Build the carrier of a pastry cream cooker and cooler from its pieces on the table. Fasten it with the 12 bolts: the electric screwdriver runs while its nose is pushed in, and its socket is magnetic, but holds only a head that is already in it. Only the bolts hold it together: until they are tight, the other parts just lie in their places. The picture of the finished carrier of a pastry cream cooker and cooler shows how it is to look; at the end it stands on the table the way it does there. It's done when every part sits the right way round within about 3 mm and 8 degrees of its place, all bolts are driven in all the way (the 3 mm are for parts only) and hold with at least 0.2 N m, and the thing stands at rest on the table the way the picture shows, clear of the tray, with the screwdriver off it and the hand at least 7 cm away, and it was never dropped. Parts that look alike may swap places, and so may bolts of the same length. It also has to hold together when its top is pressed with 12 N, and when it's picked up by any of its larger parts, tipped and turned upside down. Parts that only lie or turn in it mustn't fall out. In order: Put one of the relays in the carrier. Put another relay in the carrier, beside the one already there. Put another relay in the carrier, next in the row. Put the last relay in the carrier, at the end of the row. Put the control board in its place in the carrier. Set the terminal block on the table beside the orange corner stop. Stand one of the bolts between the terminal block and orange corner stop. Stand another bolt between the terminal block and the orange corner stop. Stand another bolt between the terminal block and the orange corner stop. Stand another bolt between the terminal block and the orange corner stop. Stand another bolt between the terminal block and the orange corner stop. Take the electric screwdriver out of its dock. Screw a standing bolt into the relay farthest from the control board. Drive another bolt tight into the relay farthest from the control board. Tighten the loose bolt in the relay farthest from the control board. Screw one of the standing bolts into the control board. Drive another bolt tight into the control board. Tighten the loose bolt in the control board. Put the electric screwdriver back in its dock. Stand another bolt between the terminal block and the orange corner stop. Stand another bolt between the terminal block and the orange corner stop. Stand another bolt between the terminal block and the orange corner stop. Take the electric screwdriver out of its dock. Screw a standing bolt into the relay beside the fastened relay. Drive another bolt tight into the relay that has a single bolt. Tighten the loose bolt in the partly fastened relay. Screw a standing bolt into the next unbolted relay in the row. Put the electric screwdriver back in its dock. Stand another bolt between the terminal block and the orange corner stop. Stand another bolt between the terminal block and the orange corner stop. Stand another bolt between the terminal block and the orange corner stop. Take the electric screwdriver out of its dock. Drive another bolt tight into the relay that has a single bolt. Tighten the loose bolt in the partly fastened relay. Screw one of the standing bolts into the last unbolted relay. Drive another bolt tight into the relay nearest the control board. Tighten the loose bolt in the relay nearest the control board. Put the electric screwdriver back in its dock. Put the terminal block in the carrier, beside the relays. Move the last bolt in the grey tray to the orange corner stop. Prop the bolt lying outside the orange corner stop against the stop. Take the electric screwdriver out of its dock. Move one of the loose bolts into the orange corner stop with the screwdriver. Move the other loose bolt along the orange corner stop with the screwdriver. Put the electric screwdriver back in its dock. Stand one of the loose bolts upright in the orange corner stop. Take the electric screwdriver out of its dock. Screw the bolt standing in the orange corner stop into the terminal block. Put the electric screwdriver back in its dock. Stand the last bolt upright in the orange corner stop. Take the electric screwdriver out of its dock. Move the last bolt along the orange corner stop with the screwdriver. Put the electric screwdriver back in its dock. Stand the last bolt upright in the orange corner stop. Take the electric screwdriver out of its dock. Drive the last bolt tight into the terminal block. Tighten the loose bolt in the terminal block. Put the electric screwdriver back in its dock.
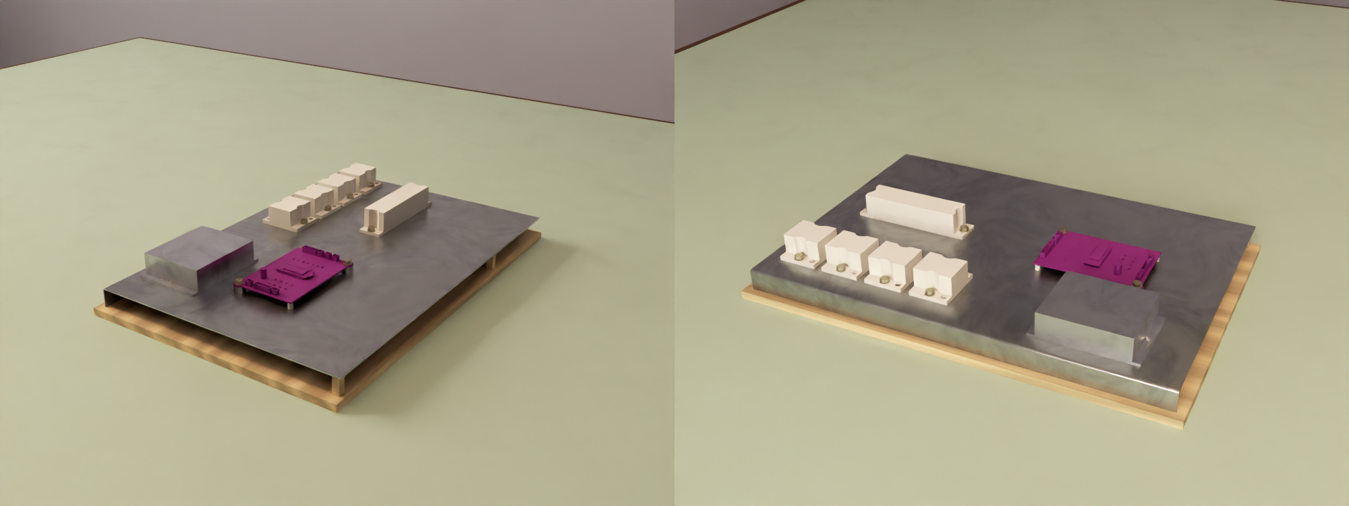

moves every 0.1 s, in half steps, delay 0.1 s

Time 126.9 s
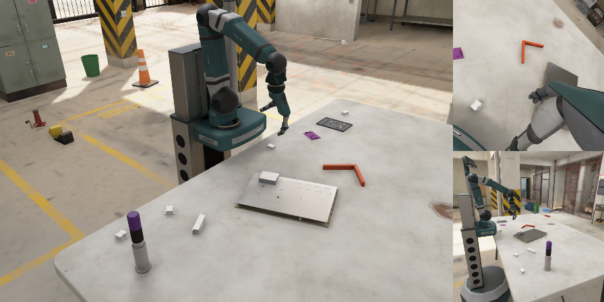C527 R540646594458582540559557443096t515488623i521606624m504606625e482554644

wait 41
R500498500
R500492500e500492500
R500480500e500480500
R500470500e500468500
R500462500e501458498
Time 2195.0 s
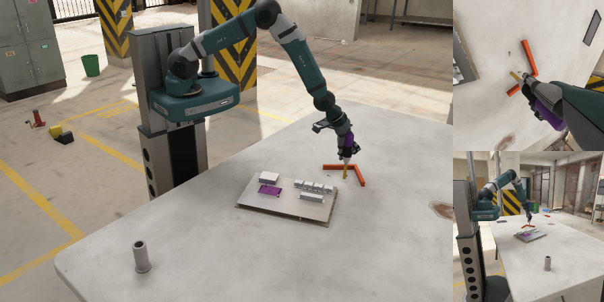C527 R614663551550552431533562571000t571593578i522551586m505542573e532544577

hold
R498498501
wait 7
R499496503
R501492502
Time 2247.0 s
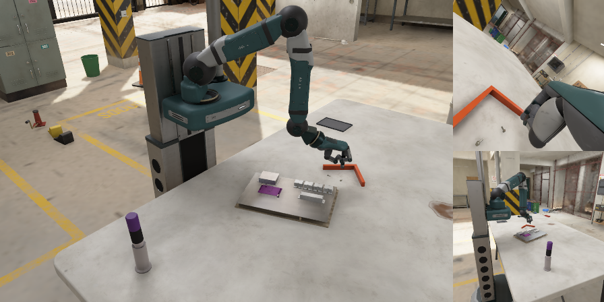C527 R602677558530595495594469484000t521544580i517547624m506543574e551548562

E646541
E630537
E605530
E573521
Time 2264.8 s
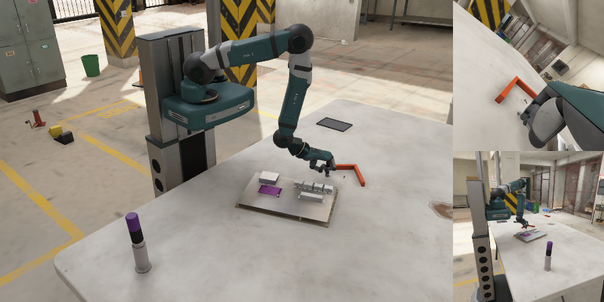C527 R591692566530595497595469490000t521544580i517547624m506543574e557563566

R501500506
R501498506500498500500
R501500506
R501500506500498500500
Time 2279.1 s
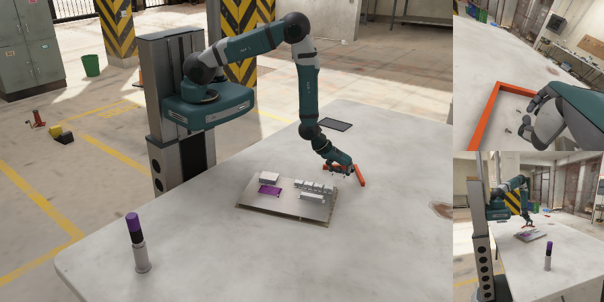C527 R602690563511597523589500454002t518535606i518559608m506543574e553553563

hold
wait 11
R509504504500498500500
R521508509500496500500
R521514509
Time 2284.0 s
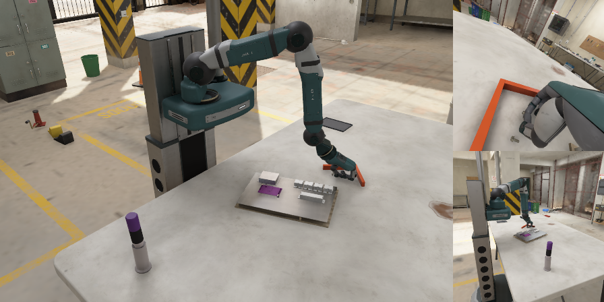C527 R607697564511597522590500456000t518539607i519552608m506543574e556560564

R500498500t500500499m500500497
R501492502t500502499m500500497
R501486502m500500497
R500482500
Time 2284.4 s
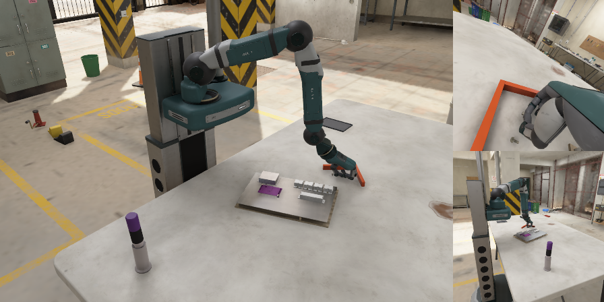C527 R607695564511597523590500456000t518538606i519551608m506543571e555559564

R500478500m500501498
R502478499
R500482500
R500488500
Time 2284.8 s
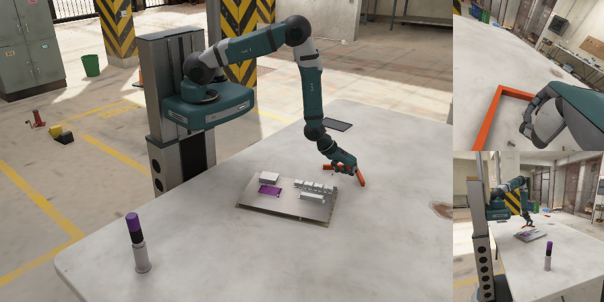C527 R607691564511597522590500456000t518539606i519551608m506544569e554555564

hold
hold
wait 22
Ri500498498
hold
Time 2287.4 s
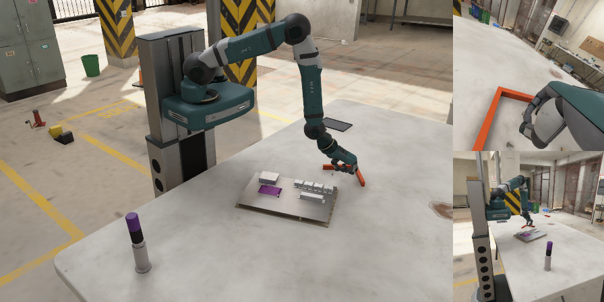C527 R607690564511597523590500456000t518539606i519551608m506544569e554554564

hold
R504500503500498500500
R516496516494490497500
R531490531490482494500
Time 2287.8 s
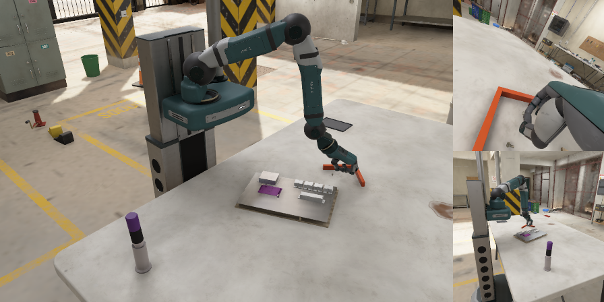C527 R608690565511597522591500458000t518539606i519552608m506544569e554554565

R542486543486474492500
R545486549484472488500
R538494545487476489500
R530504534491482491500
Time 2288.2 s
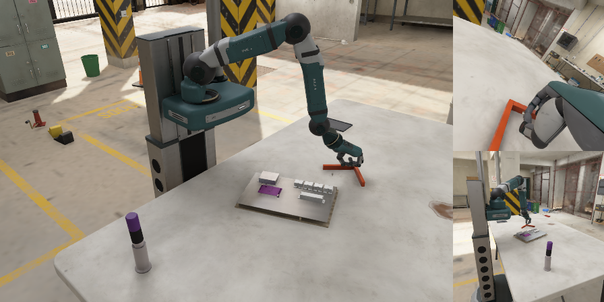C527 R616688572514598515596491474000t518539606i519552608m506544569e555555570

R517514518495490496500
R504516507
R501510502
hold
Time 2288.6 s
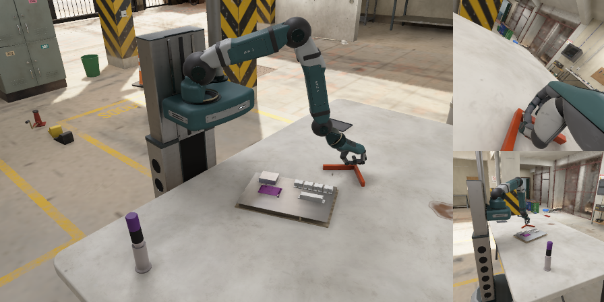C527 R620690577516598511597486482000t518539606i519552608m506544569e556559573

Ri500498499
R498500501500500500500
hold
hold
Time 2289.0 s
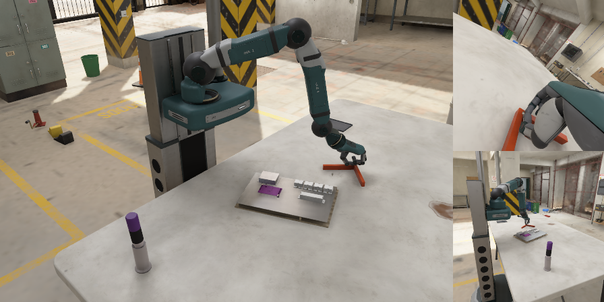C527 R620690577516598511597486482000t518539606i519552608m506544569e556559573

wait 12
R501504497
hold
hold
hold
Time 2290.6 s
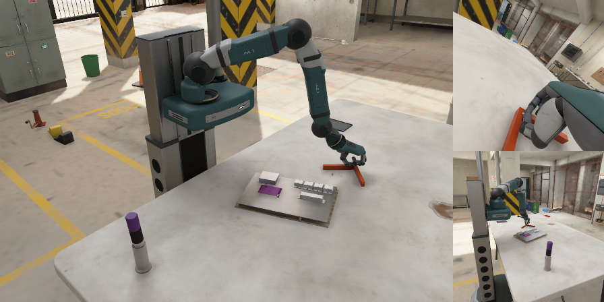C527 R620691577516598511597486482000t518539606i519552608m506544569e556560573

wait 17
R500500500
hold
hold
R500500500
hold
hold
R500500500
hold
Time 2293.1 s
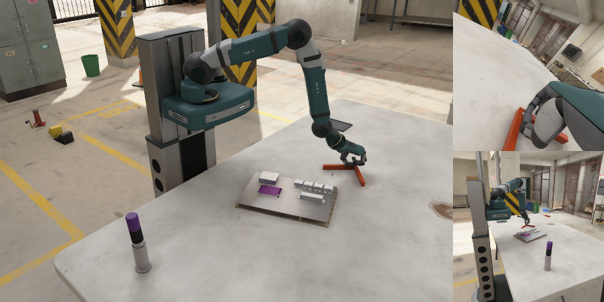C527 R620691577516598511597486482000t518539606i519552608m506544569e556560573

hold
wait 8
Rt501502499
hold
hold
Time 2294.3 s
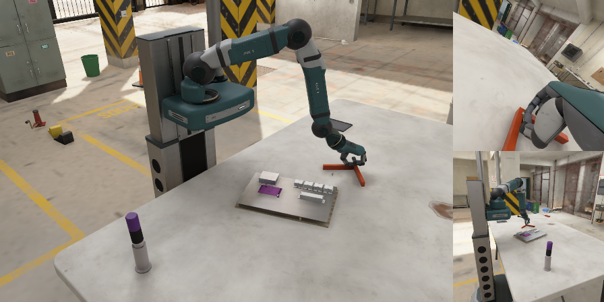C527 R620691577516598511597486482000t518539606i519552608m506544569e556560573

hold
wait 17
Rt500502499
R498502501
hold
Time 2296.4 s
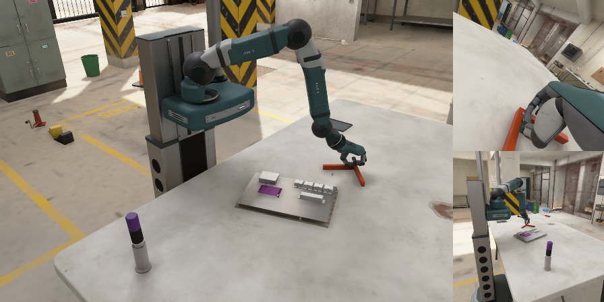C527 R620691577516598511597486482000t518539606i519551608m506544569e557560573

hold
hold
hold
hold
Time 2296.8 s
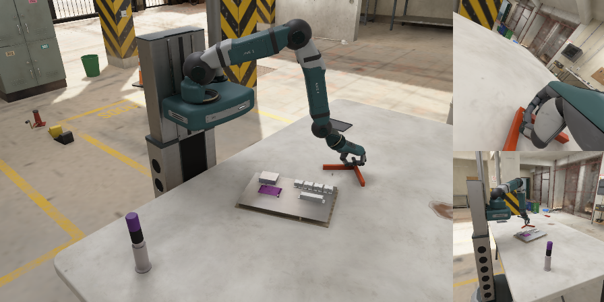C527 R620691577516598511597486482000t518539606i519551608m506544569e557560573

hold
hold
hold
hold
hold
hold
hold
hold
hold
hold
hold
hold
hold
hold
R499500498
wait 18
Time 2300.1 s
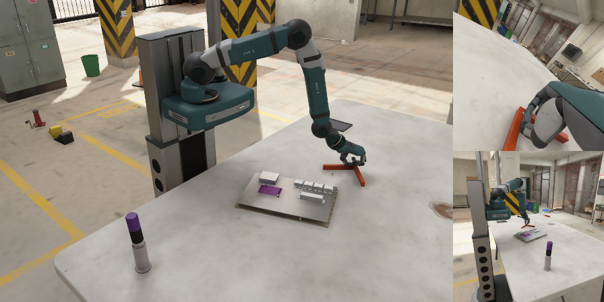C527 R620691577516598511597486482000t518539606i519551608m506544569e557560573

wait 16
Rt499502499
hold
hold
hold
hold
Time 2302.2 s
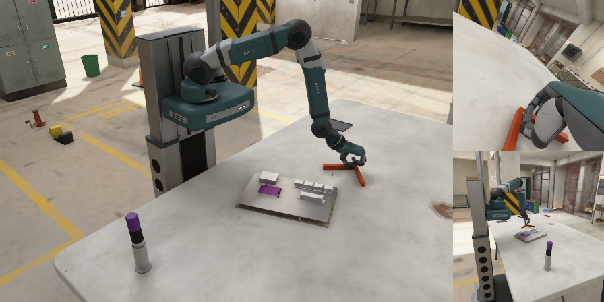C527 R620691577516598511597486482000t518539606i519552608m506544569e557560573

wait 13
Rt500502500
hold
hold
hold
hold
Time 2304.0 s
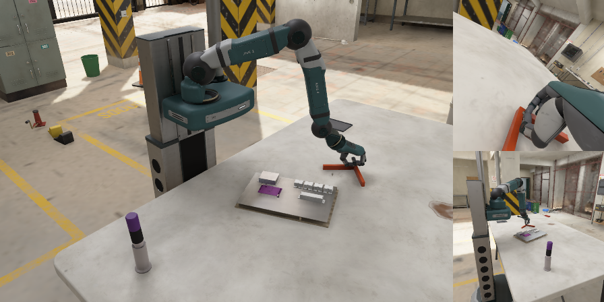C527 R620691577516598511597486482000t518539606i519552608m506544569e557560573

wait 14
Rt501502499
hold
hold
hold
hold
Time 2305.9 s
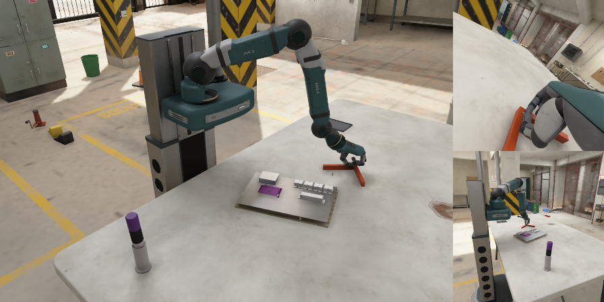C527 R620691577516598511597486482000t518539606i519552608m506544569e557560573

hold
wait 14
R502502499t500501499
hold
Rm500499501
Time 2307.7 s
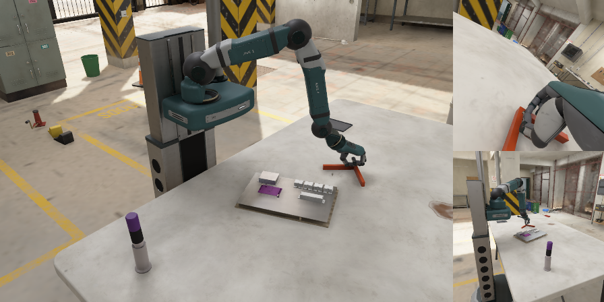C527 R620691577516598511597486482000t518539606i519552608m506544569e557560573

Ri500499500
hold
Rt500501500m500500501
R500502500
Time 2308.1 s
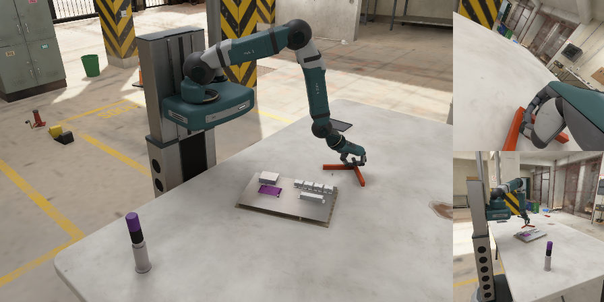C527 R620692577516598511597486482000t518538606i519552608m506543569e557560573

Ri500499499
Rm500500501
hold
hold
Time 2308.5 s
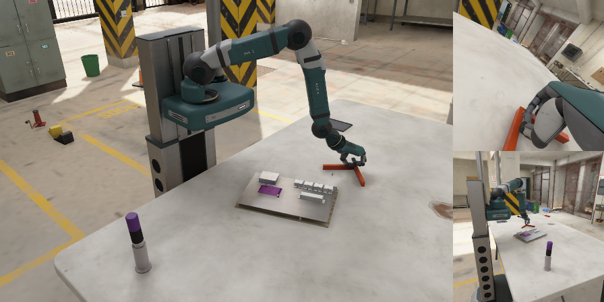C527 R620692577516598511597486482000t518538606i519552608m507543570e557560573

hold
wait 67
Ri500499500
hold
Rt500499500i500501500
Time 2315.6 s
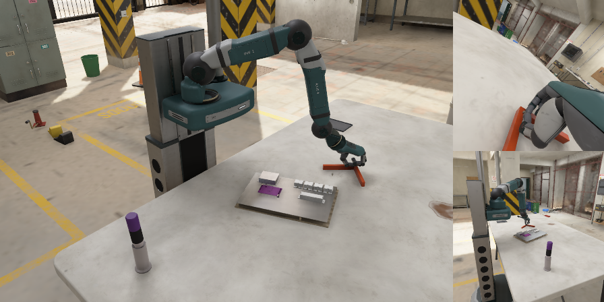C527 R620692577516598511597486482000t518539606i519552608m507543571e557560573

Rt500497500i500502500
hold
hold
hold
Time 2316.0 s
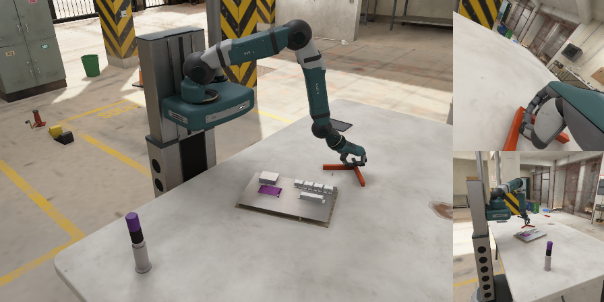C527 R620692577516598511597486482000t518537606i519554608m507543571e557561573

hold
hold
hold
hold
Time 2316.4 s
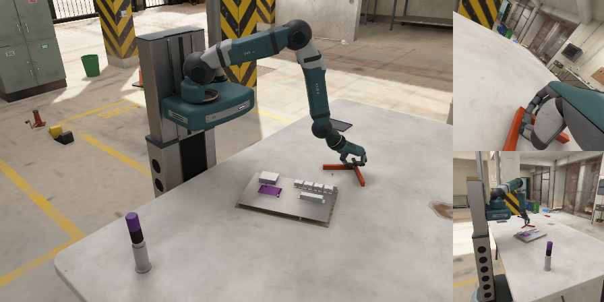C527 R620692577516598511597486482000t518536606i519554608m507543571e557560573

hold
hold
Rt500498501
hold
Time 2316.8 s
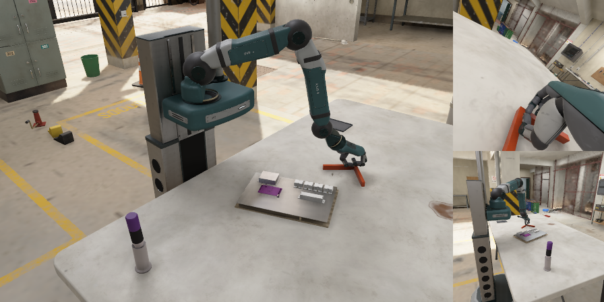C527 R620692577516598511597486482000t518536606i519554608m507543571e557560573

hold
hold
hold
hold
hold
hold
hold
Rt500498502
hold
hold
hold
hold
Rt500499501
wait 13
Rt501498500
hold
hold
Rt500498501
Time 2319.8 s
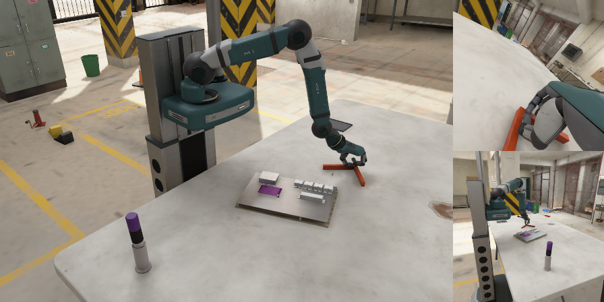C527 R620692577516598511597486482000t519535606i519554608m507543571e557560573

hold
hold
hold
hold
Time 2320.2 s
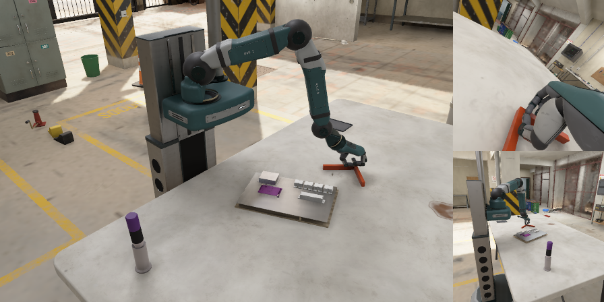C527 R620692577516598511597486482000t519535606i519554608m507543571e557560573

Rt499499501
hold
hold
Rt499500501
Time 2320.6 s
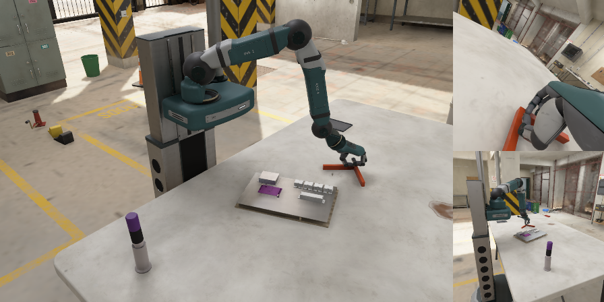C527 R620692577516598511597486482000t518535606i519554608m507543571e557560573

hold
hold
hold
hold
